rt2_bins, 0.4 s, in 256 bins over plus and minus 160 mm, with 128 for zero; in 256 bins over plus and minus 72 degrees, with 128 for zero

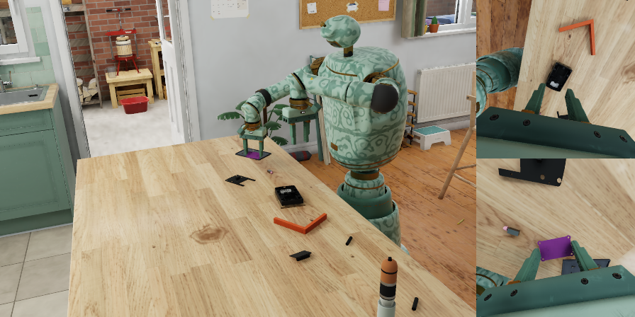R 482 -135 831, -2 -9 -100, 75 -66 5, 60. L 441 271 1013, 0 0 -100, 100 8 0, 39. Base. Camera 1084 1703 1566, -26 -89 -37, -95 30 -6

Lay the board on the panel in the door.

0 115 175 127 136 126 172 126 128 128 128 128 128 128 163 128 128 128
